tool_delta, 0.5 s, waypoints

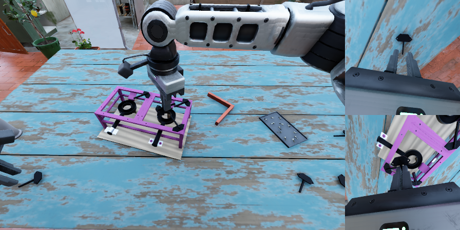R -18 296 287, 1 100 0, -49 1 87, 2. L -440 403 117, 1 100 0, 37 0 -93, 20. Base. Head 0 50. Camera 459, 0 77 64, 100 0 0

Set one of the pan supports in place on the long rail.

R551533535498500499498 L484507518500500481500 B500500500
